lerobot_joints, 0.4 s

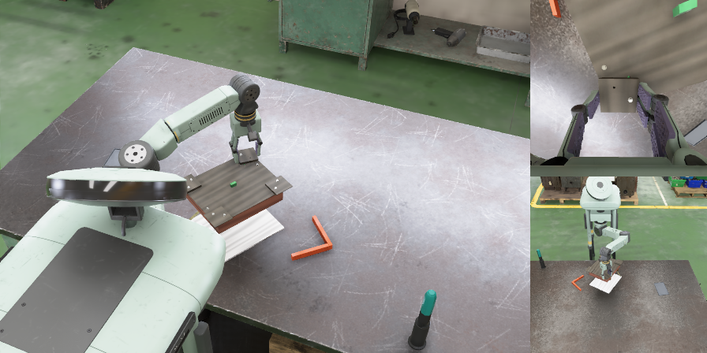R joints -45 105 81 77 79 101 106, 810 57 204, 2 2 -100, -64 77 0, 58. Torso joints 616. Base. Camera -470 -560 1448, 67 29 -69, 39 -92 -1
{"j1.pos": -45.2, "j2.pos": 104.6, "j3.pos": 81.3, "j4.pos": 77.1, "j5.pos": 79.1, "j6.pos": 101.1, "j7.pos": 106.3, "grip.pos": 49, "t1.pos": 616.2, "forward.pos": 0.0, "left.pos": 0.0, "turn_left.pos": 0.0}

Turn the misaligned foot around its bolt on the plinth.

{"j1.pos": -45.2, "j2.pos": 104.2, "j3.pos": 81.6, "j4.pos": 77.2, "j5.pos": 79.3, "j6.pos": 100.8, "j7.pos": 106.3, "grip.pos": 38, "t1.pos": 615.9, "forward.pos": 0.0, "left.pos": 0.0, "turn_left.pos": 0.0}
